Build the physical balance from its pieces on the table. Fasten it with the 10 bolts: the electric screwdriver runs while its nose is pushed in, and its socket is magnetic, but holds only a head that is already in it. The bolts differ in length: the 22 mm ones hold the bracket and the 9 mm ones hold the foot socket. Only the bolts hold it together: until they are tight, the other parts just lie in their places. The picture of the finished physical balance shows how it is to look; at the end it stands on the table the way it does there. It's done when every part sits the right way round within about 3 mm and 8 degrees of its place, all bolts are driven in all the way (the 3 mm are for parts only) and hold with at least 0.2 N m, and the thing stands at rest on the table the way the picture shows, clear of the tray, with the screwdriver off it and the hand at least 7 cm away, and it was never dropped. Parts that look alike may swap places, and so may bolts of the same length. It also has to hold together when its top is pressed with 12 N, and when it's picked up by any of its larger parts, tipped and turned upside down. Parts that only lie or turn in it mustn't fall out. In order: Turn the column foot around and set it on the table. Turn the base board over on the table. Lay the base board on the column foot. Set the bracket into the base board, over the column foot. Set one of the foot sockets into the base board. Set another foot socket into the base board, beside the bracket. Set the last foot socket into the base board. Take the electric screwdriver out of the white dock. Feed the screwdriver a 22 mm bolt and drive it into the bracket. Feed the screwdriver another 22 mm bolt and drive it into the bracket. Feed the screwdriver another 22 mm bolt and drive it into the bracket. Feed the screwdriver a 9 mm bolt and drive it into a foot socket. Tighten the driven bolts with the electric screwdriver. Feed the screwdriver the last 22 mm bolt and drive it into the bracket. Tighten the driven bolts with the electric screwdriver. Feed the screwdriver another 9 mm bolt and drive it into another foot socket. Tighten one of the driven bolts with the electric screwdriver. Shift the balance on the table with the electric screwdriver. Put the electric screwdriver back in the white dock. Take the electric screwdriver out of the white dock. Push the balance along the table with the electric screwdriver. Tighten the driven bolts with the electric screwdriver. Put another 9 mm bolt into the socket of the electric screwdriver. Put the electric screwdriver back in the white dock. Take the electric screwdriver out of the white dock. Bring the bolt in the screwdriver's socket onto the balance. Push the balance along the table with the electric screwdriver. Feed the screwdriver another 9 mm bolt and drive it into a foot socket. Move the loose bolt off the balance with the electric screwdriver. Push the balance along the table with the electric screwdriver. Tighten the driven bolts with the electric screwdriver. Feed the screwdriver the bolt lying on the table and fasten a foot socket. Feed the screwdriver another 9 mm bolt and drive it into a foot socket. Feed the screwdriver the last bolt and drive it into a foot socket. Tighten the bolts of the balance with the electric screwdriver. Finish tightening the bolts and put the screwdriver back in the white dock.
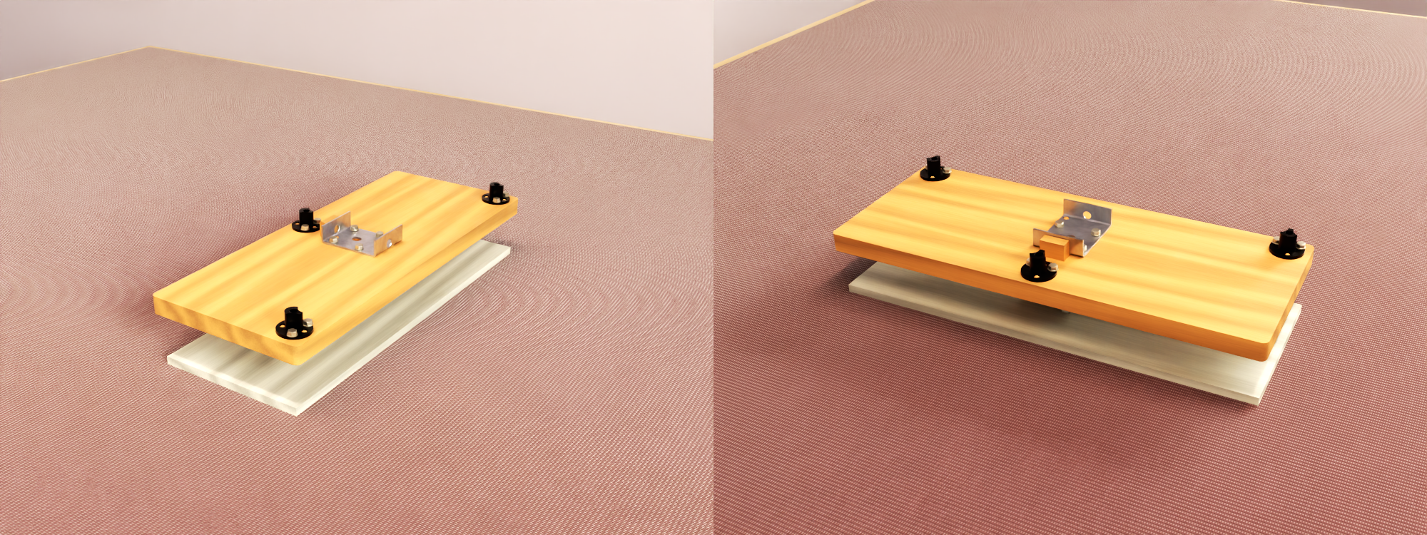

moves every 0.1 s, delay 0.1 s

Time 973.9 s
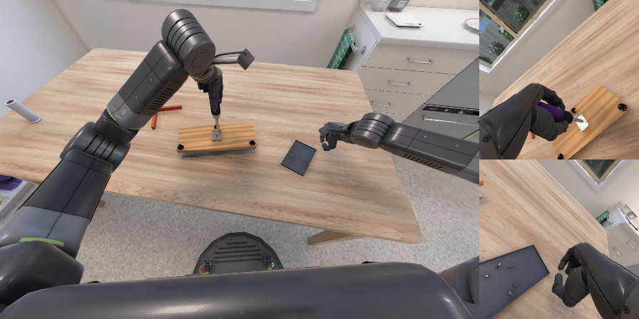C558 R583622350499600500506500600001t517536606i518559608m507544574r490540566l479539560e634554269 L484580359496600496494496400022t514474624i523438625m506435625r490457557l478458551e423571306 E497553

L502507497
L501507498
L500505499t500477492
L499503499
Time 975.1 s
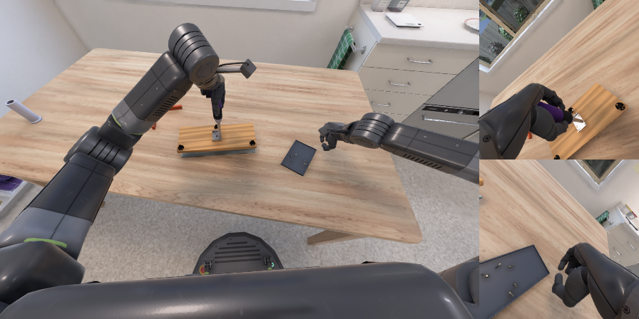C558 R586625346499600500506500600001t517536606i518559608m507544574r490540566l479539560e636558264 L488588355496600496493496400022t514474624i523439625m506435625r490457557l478458551e425577302 E497553

L499510498
L499511498t502469489
L499511498t502469488i498513495
hold
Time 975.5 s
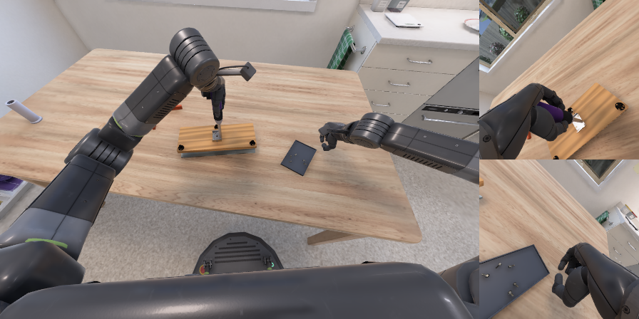C557 R583623349499600500507500600001t517536606i518559608m507544574r490540566l479539560e633555267 L485586357496600497493497400021t514474624i523439624m506435625r490457556l478458551e422576305 E497553

L497511499t504469488m499515493
hold
hold
hold
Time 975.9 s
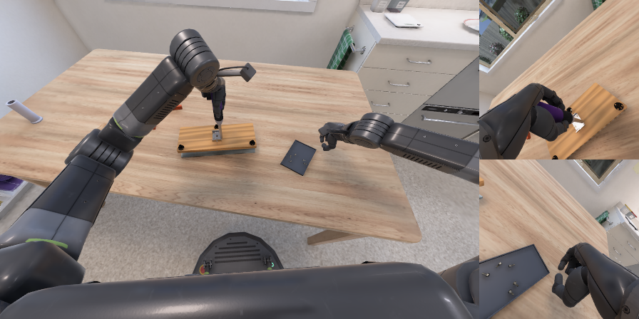C557 R583623349499600500507500600001t517536606i518559608m507544574r490540566l479539560e633555268 L485586358497600497493496400021t516474624i523439624m506436624r490457556l478458551e422576306 E497553

hold
hold
Lt497470489
Lt498470488
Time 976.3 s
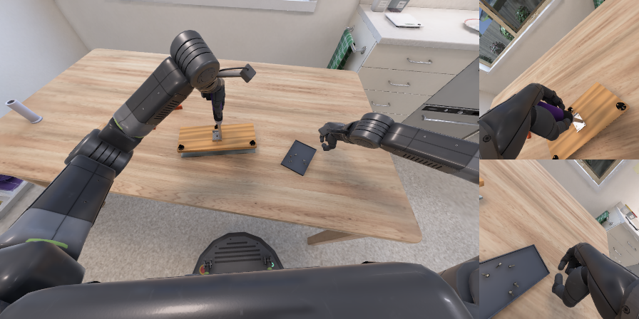C557 R583623349499600500507500600001t517536606i518559608m507544574r490540566l479539560e633555267 L485587358496600497494497400020t521473623i523439624m505437624r490457556l478458551e422576305 E497553

L500508498t496471489
L500509497t495472489
hold
Lt496472489m500514494
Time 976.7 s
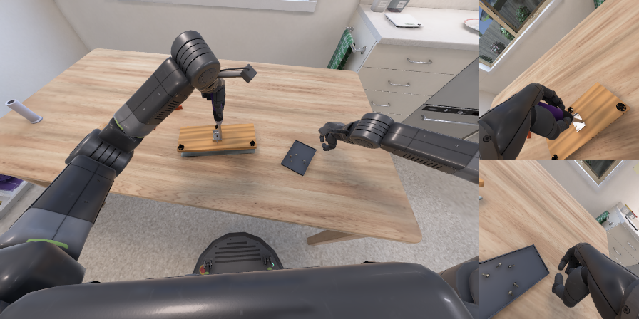C557 R583623349499600500507500600001t517536606i518559608m507544574r490540566l479539560e633555267 L485587358496600497494497400018t523471623i523439624m505436624r490457556l478458551e422576305 E497553

hold
hold
hold
hold
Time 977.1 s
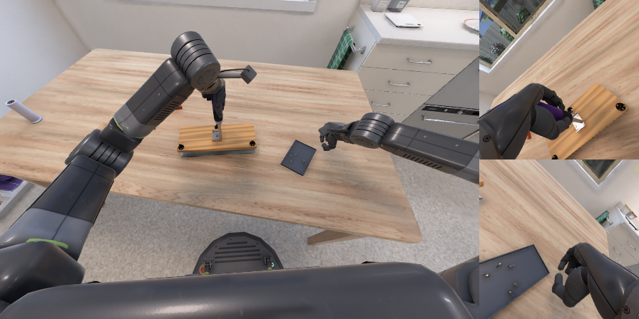C557 R583623349499600500507500600001t517536606i518559608m507544574r490540566l479539560e633555267 L485587358496600497493497400018t523471623i523439624m505436624r490457556l478458551e422576305 E497553

hold
Le505513497
L498507499t496474490i499511496m500513495
L498503498t496476491m500512495
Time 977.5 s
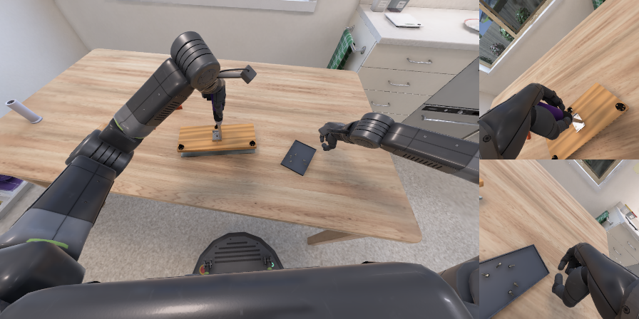C557 R583623349499600500507500600001t517536606i518559608m507544574r490540566l479539560e633555267 L485587358496600498493497400018t523471623i523439624m505436624r489457556l478458551e423577305 E497553

L498500499t496477492i499510497
L498498499t495478492m500511495
L498498498i498508497
L498499498t495479493
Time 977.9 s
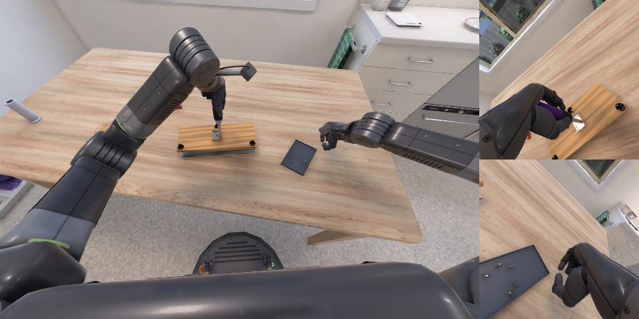C558 R586625346499600500506500600001t517536606i518559608m507544574r490540566l479539560e636558264 L488588354496600497493496400017t523471623i524440624m505436624r489457556l478458551e427580301 E497553

Lm501511496
Lt495480493
L498500498
hold
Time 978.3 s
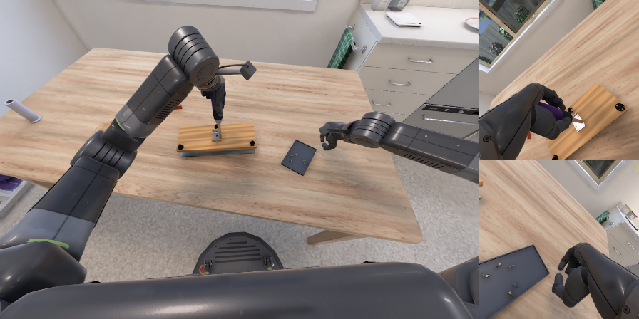C558 R586625346499600500506500600001t517536606i518559608m507544574r490540566l479539560e636558264 L488588354496600496493496400017t523471623i524440624m506436625r489457556l478458551e427580301 E497553

hold
hold
hold
hold
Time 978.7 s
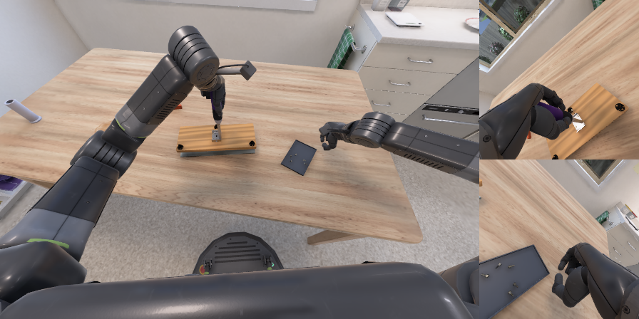C558 R586625346499600500506500600001t517536606i518559608m507544574r490540566l479539560e636558264 L488588354496600496493496400017t523470623i524440624m506436625r489457556l478458551e427580301 E497553

hold
Lm499512495
hold
Lt496481494
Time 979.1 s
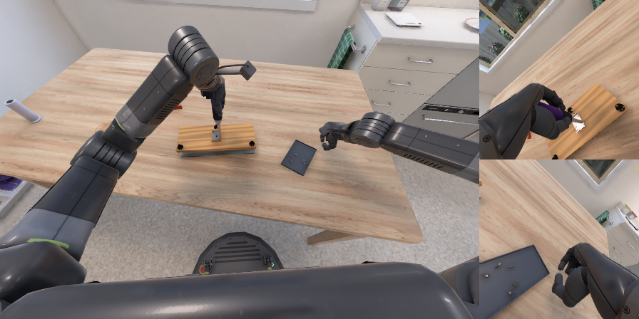C558 R586625346499600500506500600001t517536606i518559608m507544574r490540566l479539560e636558264 L488588354496600496493496400017t523470623i523440624m506435625r489457556l478458551e427580301 E497553

Li499507498
hold
L498501499t496485495i499506498m500510496
Lt498494498i499502499m500504498
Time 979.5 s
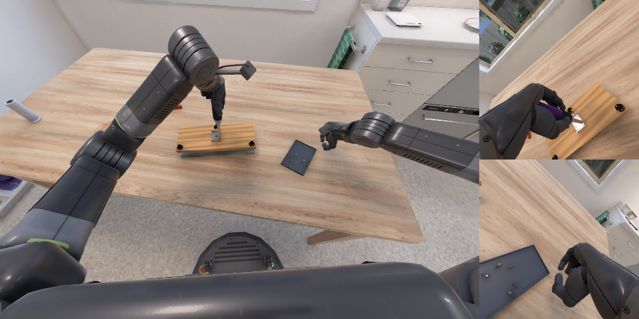C558 R586625346499600500506500600001t517536606i518559608m507544574r490540566l479539560e636558264 L488588354496600496493496400017t523470623i524441624m505436625r489457556l478458551e427580301 E497553

L499499499t500501500i500499500m500499500
L498498498498501501500t500501500i500499500
L497497498496501501500t499502500i500498500m500498500e498490503
L497497500t499502500i500498500m500498500
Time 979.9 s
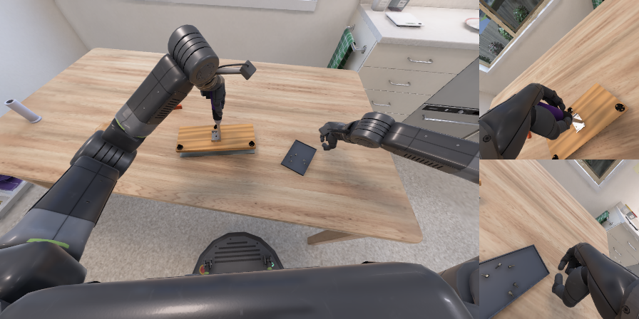C558 R586625346499600500506500600001t517536606i518559608m507544574r490540566l479539560e636558264 L487588354496600495493495400020t524472623i524439624m505434625r489457557l478458551e427580302 E497553

L498498501t499504500i499497500m500497500e496489502
Lt499504500i499497500m500497500
L500499499m500499500
L500500499i500499500
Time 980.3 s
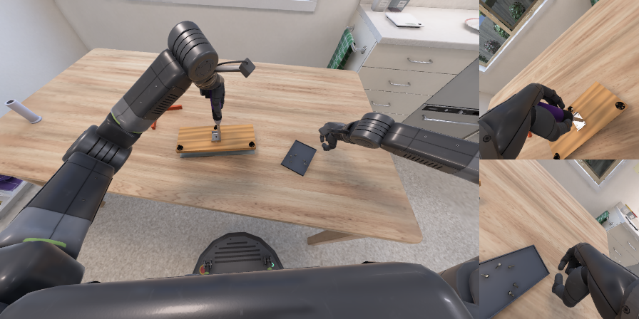C558 R583622350499600500506500600001t517536606i518559608m507544574r490540566l479539560e634554269 L485585358495600492493492401028t523476623i523435625m505430625r490457557l478458551e423573306 E497553

L500501499
Li500501500r499500500
hold
hold
